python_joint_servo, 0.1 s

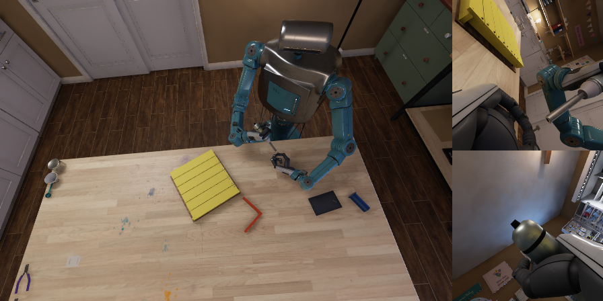R joints 42 -1 -35 72 139 -82 -4, 382 69 272, -87 33 36, 47 77 44, 0, tips 35 64 103, 20 38 68, 6 37 67. L joints 31 38 -30 76 132 -84 11, 411 157 100, -66 -73 19, -66 68 31, 0, tips 18 -40 105, 19 -53 107, 7 -45 63. Torso joints 235. Base. Camera 955 301 1157, -32 -32 -89, -62 78 -6
right.servo_j([0.739, -0.025, -0.612, 1.260, 2.431, -1.424, -0.067])
right.gripper.move(0.000)
right.move_thumb(0.035, 0.064, 0.103)
right.move_index(0.020, 0.038, 0.068)
right.move_middle(0.006, 0.037, 0.067)
left.servo_j([0.546, 0.664, -0.525, 1.321, 2.312, -1.461, 0.198])
left.gripper.move(0.000)
left.move_thumb(0.018, -0.040, 0.105)
left.move_index(0.019, -0.053, 0.107)
left.move_middle(0.007, -0.045, 0.063)
torso.move(0.235)
base.move(0.000, 0.000, 0.000)

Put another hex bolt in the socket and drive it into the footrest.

right.servo_j([0.754, -0.022, -0.632, 1.242, 2.444, -1.427, -0.091])
right.move_thumb(0.034, 0.065, 0.102)
right.move_index(0.021, 0.045, 0.058)
right.move_middle(0.006, 0.046, 0.057)
left.servo_j([0.547, 0.662, -0.526, 1.321, 2.312, -1.460, 0.201])
left.move_thumb(0.019, -0.044, 0.103)
left.move_index(0.020, -0.049, 0.105)
left.move_middle(0.007, -0.044, 0.063)
